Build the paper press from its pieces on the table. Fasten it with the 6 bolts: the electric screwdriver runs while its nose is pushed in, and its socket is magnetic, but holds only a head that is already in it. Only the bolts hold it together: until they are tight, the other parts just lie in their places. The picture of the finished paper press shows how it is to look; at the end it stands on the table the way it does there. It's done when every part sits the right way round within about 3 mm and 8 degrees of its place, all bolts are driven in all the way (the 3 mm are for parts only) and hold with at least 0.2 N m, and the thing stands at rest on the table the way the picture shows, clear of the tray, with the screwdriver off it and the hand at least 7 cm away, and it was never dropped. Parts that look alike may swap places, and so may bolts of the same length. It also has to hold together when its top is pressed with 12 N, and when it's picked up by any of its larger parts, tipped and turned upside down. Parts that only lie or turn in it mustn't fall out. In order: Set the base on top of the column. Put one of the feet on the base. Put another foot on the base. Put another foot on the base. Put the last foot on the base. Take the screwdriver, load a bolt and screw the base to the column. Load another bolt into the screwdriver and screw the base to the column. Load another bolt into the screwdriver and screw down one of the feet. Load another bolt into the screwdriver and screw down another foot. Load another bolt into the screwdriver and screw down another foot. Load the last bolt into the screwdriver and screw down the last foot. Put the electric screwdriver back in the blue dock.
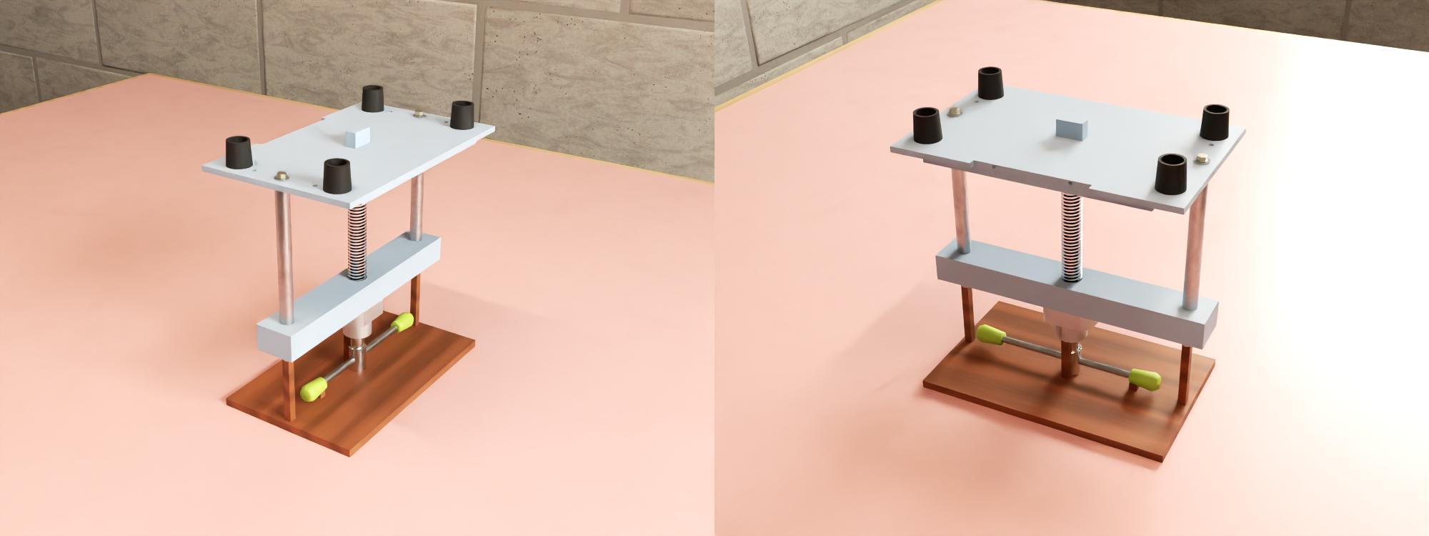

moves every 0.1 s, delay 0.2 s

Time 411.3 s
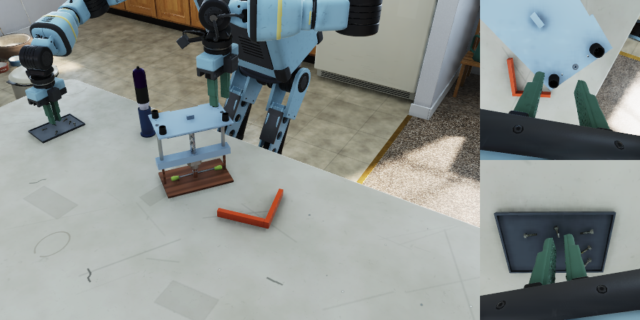C536 R350691567501600501549499587013e377614635 L484633500500600500550500586041e560579497

L464487535500500500507e458487500
R500501500 L463489536
L463491536501500500507
L465493535e457490508
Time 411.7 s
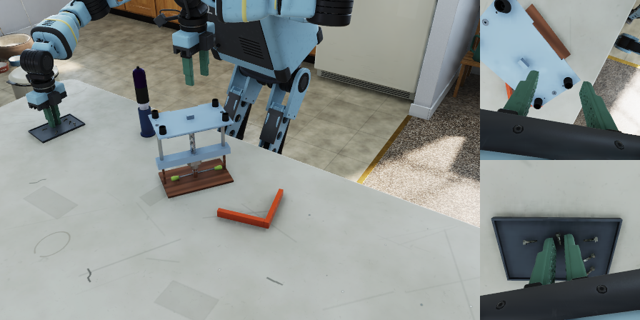C536 R349693566500600500549500587013e377615635 L469626515500600500550500586055e541574497

L465494535500500500504
L463494535
R501503502 L462499536
L462498536e457495519
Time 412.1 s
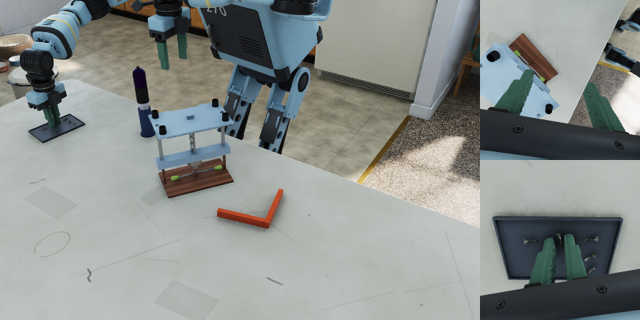C536 R349693566500600500549500587013e378614634 L453623531501600500550500586066e522570502

Re498501501 L465501534
L468506531e463500520
L474513526
R499501499 L505498494500500500500
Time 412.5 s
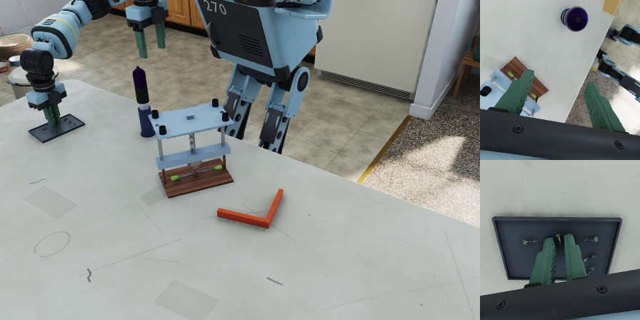C536 R349693566500600500549500587013e377615635 L438624546501600500550499586066e503570511

hold
hold
L500500500
hold
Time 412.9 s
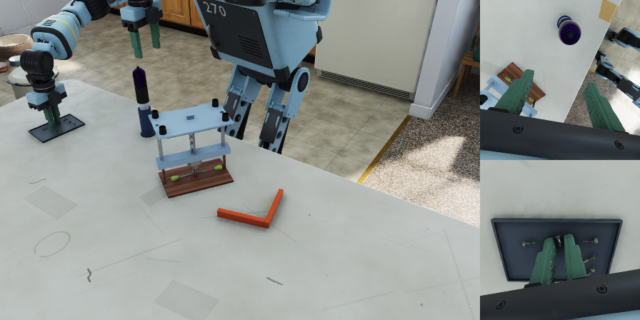C536 R350693566500600500549500587013e378615634 L438624546501600500550499586066e505570510

hold
hold
hold
hold
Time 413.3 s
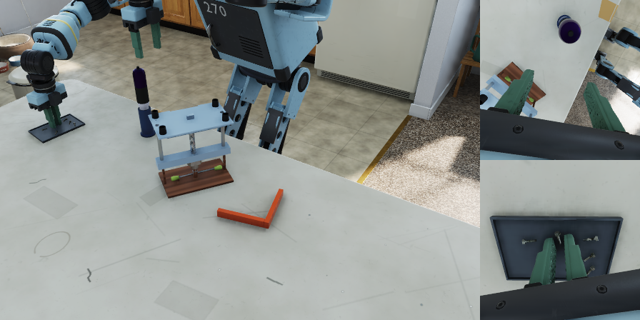C536 R350693566500600500549500587013e378615634 L438624546501600500550499586066e505570510

hold
hold
hold
hold
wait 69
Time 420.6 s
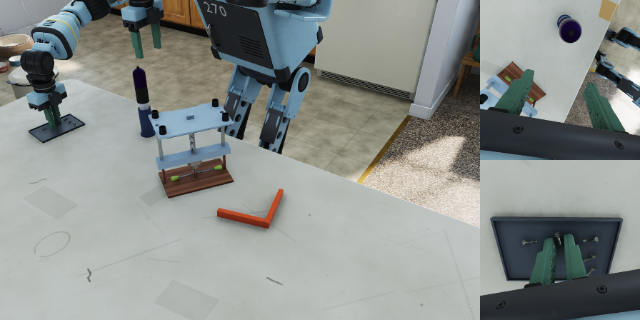C536 R349693566500600500549500587013e378614634 L438624546501600500550499586066e505570510

hold
hold
hold
hold
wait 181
